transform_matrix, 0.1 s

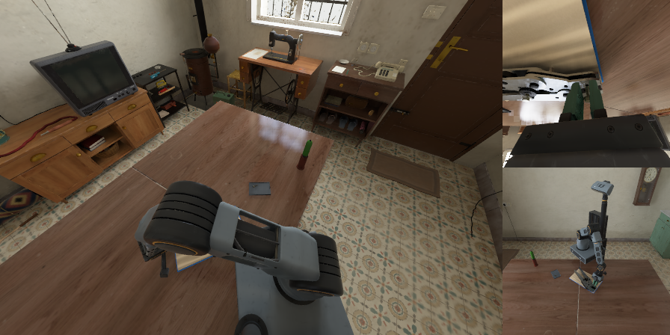R 251 438 61, 35 4 -94, -16 99 -2, 14. Base. Camera 15 157 779, 61 -8 -78, -13 -99 0
matrix: -0.922 -0.160 0.352 0.251 -0.157 0.987 0.035 0.438 -0.353 -0.023 -0.935 0.061; gripper: 0.014
base: 0.000 0.000 0.000

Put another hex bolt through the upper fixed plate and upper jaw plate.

matrix: -0.924 -0.158 0.348 0.252 -0.146 0.987 0.061 0.438 -0.353 0.005 -0.935 0.058; gripper: 0.008
